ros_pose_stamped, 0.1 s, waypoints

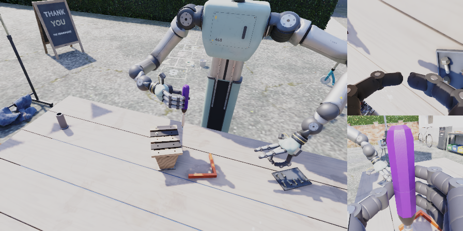R 478 -126 309, 28 96 -1, 96 -28 1, 21, tips 0 -21 144, 23 18 146, 0 18 146, -23 18 146. L 492 320 74, 39 -42 -82, -17 84 -51, 5, tips 0 12 129, 23 -102 129, 0 -10 130, -23 -98 133. Base. Camera 1213 66 807, -75 -24 -61, -33 94 3
right_pose: {position: {x: 0.4776, y: -0.1262, z: 0.3091}, orientation: {x: -0.569, y: -0.428, z: -0.563, w: 0.419}}
right_gripper: {position: 0.0208}
right_thumb: {thumb_x: 0.0000, thumb_y: -0.0209, thumb_z: 0.1445}
right_index: {index_x: 0.0230, index_y: 0.0178, index_z: 0.1459}
right_middle: {middle_x: 0.0000, middle_y: 0.0176, middle_z: 0.1462}
right_ring: {ring_x: -0.0230, ring_y: 0.0177, ring_z: 0.1461}
left_pose: {position: {x: 0.4924, y: 0.3202, z: 0.0735}, orientation: {x: -0.136, y: 0.944, z: -0.248, w: 0.170}}
left_gripper: {position: 0.0046}
left_thumb: {thumb_x: 0.0000, thumb_y: 0.0122, thumb_z: 0.1288}
left_index: {index_x: 0.0230, index_y: -0.1023, index_z: 0.1295}
left_middle: {middle_x: 0.0000, middle_y: -0.0102, middle_z: 0.1304}
left_ring: {ring_x: -0.0230, ring_y: -0.0980, ring_z: 0.1331}
base: {forward: 0.0000, left: 0.0000, turn_left: 0.000}

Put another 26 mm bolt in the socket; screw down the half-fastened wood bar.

right_pose: {position: {x: 0.4700, y: -0.1717, z: 0.3095}, orientation: {x: -0.559, y: -0.437, z: -0.557, w: 0.432}}
right_gripper: {position: 0.0059}
right_thumb: {thumb_x: 0.0000, thumb_y: 0.0099, thumb_z: 0.1286}
right_index: {index_x: 0.0230, index_y: 0.0001, index_z: 0.1388}
right_middle: {middle_x: 0.0000, middle_y: 0.0004, middle_z: 0.1402}
right_ring: {ring_x: -0.0230, ring_y: -0.0005, ring_z: 0.1387}
left_pose: {position: {x: 0.4873, y: 0.3524, z: 0.0576}, orientation: {x: -0.259, y: 0.945, z: -0.172, w: 0.096}}
left_gripper: {position: 0.0055}
left_thumb: {thumb_x: 0.0000, thumb_y: 0.0124, thumb_z: 0.1286}
left_index: {index_x: 0.0230, index_y: -0.1027, index_z: 0.1292}
left_middle: {middle_x: 0.0000, middle_y: -0.0110, middle_z: 0.1302}
left_ring: {ring_x: -0.0230, ring_y: -0.1027, ring_z: 0.1295}
base: {forward: -0.0002, left: 0.0000, turn_left: 0.000}
